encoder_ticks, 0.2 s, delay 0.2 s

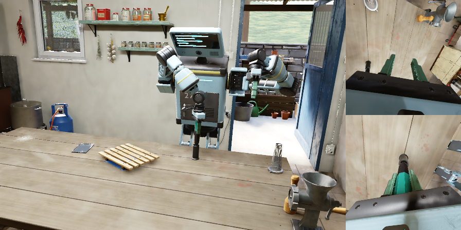R joints 142 -10 -132 107 -58 40 152, 352 36 179, 0 0 -100, -89 -45 0, 30. L joints 107 63 -53 117 -94 107 140, 457 331 441, 42 0 -91, 91 0 42, 44. Torso joints 469. Base. Camera 1877 245 691, -94 -22 -26, -24 97 3
3665,1937,543,3268,1383,2508,3779,30,3265,2764,1442,3384,973,3262,3641,44,469,0,0,2048

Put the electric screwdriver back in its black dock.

3643,1939,541,3264,1356,2509,3796,0,3263,2765,1442,3384,973,3260,3640,44,469,0,0,2048
